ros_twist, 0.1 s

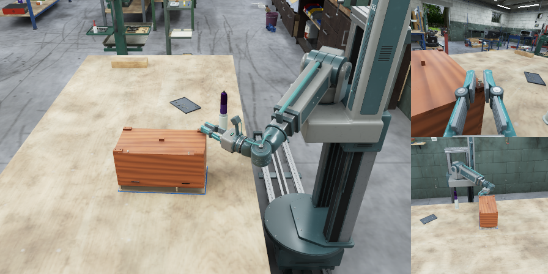R 522 230 193, 81 -59 9, -59 -80 12, 12. Base. Camera 527 1374 899, 0 -84 -55, -100 0 0

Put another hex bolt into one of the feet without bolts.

twist: {linear: {x: 0.004, y: -0.001, z: 0.003}, angular: {x: 0.00, y: 0.00, z: 0.00}}
gripper: {position: 0.012}
cmd_vel: {linear: {x: 0.000, y: 0.000}, angular: {z: 0.00}}
